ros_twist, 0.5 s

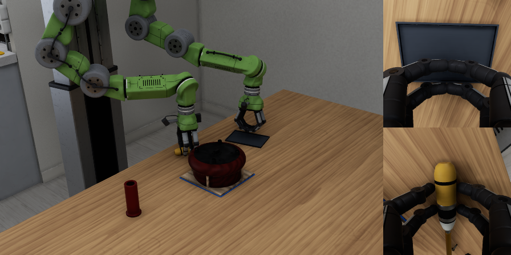R 352 13 20, 0 0 -100, -75 66 -1, 29, tips 19 -24 145, 18 21 145, -18 22 145, -18 -22 145. L 492 238 27, 1 -14 -99, -100 -7 0, 0, tips 18 6 130, 18 -5 130, -18 -6 130, -18 6 130. Base. Camera 1258 -1321 883, -50 75 -43, 84 54 -4

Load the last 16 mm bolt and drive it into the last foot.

right_twist: {linear: {x: 0.000, y: 0.000, z: 0.000}, angular: {x: 0.00, y: 0.00, z: 0.00}}
right_gripper: {position: 0.024}
right_thumb: {thumb_x: 0.000, thumb_y: 0.018, thumb_z: -0.004}
right_index: {index_x: 0.000, index_y: -0.024, index_z: -0.005}
right_middle: {middle_x: 0.000, middle_y: -0.023, middle_z: -0.005}
right_ring: {ring_x: 0.000, ring_y: 0.025, ring_z: -0.006}
left_twist: {linear: {x: 0.000, y: 0.000, z: 0.000}, angular: {x: 0.00, y: 0.00, z: 0.00}}
left_gripper: {position: 0.001}
left_thumb: {thumb_x: 0.000, thumb_y: 0.000, thumb_z: 0.000}
left_index: {index_x: 0.000, index_y: 0.000, index_z: 0.000}
left_middle: {middle_x: 0.000, middle_y: 0.000, middle_z: 0.000}
left_ring: {ring_x: 0.000, ring_y: 0.000, ring_z: 0.000}
cmd_vel: {linear: {x: 0.000, y: 0.000}, angular: {z: 0.000}}
